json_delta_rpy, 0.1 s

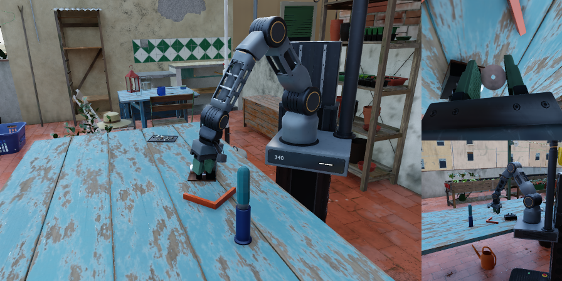R 427 -257 851, 6 -25 -97, 89 -43 17, 37. Base. Camera 1260 194 1277, -85 -42 -32, -44 90 -3

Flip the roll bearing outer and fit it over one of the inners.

{"arm": {"position": {"x": -8.3, "y": -1.5, "z": 0.6}, "rotation": {"roll": 2.5, "pitch": -2.3, "yaw": -2.1}, "grip": 0.29}}
